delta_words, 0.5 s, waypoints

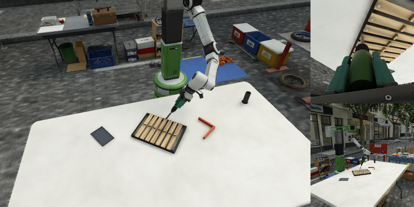R 131 864 921, -51 86 -4, 7 0 -100, 37. Base. Camera 1032, -2 68 73, 100 3 0

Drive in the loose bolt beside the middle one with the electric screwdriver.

R left 29 up 37 near 11 tipaway 1 tipright 15 close 37 B500500500
